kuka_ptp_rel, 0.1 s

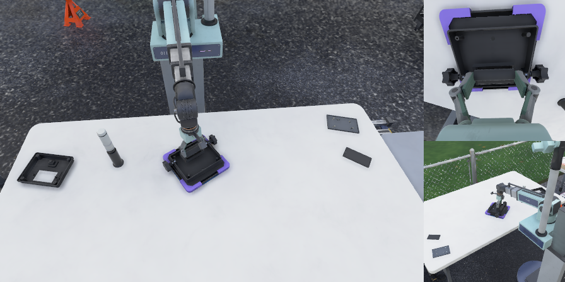R joints -4 81 64 62 2 -77 -27, 639 44 91, 5 3 -100, 51 -86 0, 79. Torso joints 685. Base. Camera 1258 71 949, -61 5 -79, 9 100 0

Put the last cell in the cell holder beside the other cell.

GRIP(70.3)
